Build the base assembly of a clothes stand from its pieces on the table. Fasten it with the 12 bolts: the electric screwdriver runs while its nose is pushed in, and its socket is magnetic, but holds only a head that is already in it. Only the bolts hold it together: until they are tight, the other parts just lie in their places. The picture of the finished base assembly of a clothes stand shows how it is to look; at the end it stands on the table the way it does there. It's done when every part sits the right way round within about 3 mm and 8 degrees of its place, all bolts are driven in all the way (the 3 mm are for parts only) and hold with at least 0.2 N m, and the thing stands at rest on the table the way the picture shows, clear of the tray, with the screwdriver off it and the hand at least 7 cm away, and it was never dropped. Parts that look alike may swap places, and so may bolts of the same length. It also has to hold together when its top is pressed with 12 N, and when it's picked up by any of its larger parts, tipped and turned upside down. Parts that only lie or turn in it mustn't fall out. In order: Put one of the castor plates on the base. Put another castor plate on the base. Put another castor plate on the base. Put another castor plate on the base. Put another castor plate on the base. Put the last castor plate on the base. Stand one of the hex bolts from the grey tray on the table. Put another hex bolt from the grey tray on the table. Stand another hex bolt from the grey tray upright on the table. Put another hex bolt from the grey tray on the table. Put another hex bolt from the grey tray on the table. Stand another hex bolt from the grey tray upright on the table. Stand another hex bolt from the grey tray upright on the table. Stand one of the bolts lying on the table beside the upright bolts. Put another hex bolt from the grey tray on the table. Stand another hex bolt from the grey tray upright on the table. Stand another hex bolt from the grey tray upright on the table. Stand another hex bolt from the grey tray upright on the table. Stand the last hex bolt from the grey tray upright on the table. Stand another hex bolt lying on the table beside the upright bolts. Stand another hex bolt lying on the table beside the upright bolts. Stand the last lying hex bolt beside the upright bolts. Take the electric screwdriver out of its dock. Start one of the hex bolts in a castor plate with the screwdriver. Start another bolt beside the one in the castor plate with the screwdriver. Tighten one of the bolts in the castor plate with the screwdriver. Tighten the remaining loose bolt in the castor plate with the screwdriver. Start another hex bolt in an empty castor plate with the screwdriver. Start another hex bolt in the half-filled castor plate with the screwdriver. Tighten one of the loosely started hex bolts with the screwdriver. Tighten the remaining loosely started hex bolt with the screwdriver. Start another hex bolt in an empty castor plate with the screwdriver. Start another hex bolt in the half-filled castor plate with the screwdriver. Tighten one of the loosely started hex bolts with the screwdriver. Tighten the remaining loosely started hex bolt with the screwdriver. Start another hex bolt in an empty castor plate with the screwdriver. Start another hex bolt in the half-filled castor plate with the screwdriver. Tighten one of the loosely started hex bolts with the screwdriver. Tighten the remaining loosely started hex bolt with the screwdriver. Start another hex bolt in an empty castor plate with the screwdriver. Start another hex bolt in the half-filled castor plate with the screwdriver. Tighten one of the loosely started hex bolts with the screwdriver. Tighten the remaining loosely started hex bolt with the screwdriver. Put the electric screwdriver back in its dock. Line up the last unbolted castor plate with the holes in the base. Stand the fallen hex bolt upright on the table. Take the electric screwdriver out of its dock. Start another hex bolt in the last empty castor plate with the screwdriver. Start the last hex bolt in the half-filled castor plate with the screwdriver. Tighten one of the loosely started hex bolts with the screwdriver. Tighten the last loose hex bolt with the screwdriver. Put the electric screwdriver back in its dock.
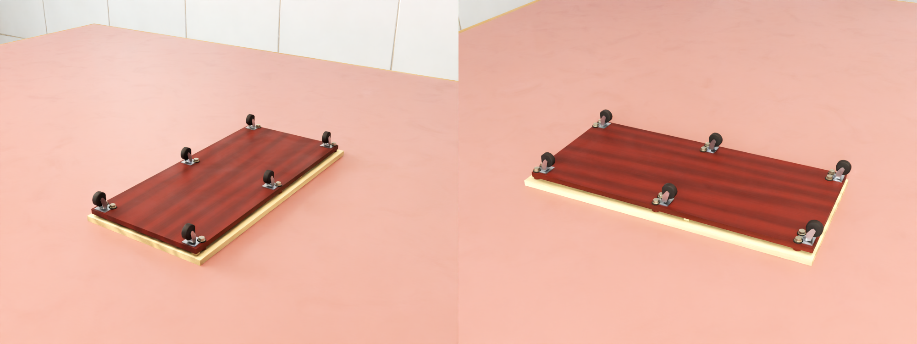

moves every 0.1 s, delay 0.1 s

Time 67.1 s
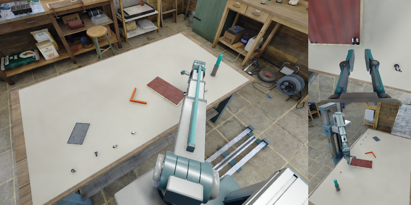C552 R568709441497600498562504579024e563648417

R548500504469498471500
R549500507468499468500
R547499510469500466500
R544499513470501465500
R540499517473502465500
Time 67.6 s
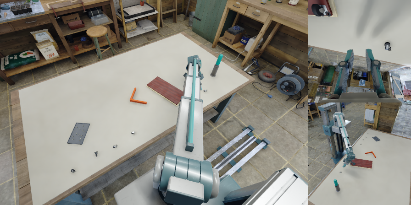C552 R586709443534585460563511577028e562654440

R535499522476502467500
R529499525480502469500
R522503525484502473500
R515508522488502477500
R509514517491502483500
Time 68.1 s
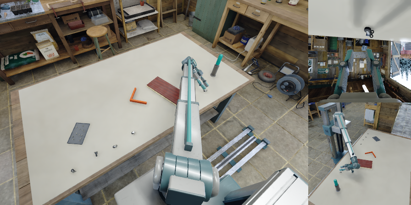C552 R598709452561549438569505572028e559672461

R505517511494501489500
R502517505497501494500
R501512502499500497500
hold
hold
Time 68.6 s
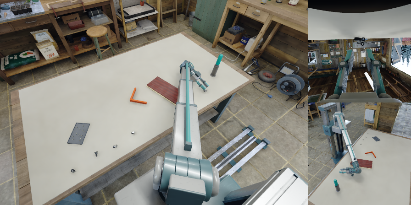C552 R600714456566537435570501571028e558686469

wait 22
R500500500500500500492
R499502499
R499503499500499500500
R499505499
R499506500500498500500
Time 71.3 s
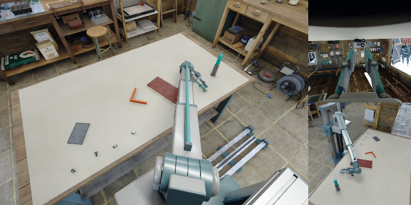C552 R600715455566537435570500571020e558687469

R500507500
R500507500
R499507500500499500500
R499507500500499500500
R499506499500498500500
